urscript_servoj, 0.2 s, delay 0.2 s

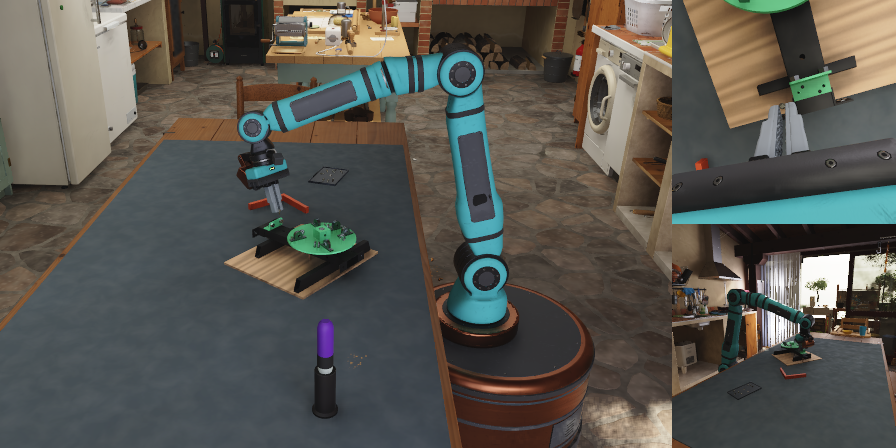R joints -6 7 104 14 84 42, 647 116 100, -26 21 -94, 63 78 0, 6. Base. Camera 379 1782 846, 6 -90 -43, -100 -7 1
servoj([-0.1084, 0.1232, 1.8074, 0.2379, 1.4663, 0.7299])
rq_move(241)
set_base([0.000, 0.000, 0.0000])

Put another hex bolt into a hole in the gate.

servoj([-0.1320, 0.1641, 1.7849, 0.2694, 1.5042, 0.6824])
rq_move(255)
set_base([0.000, 0.000, 0.0001])
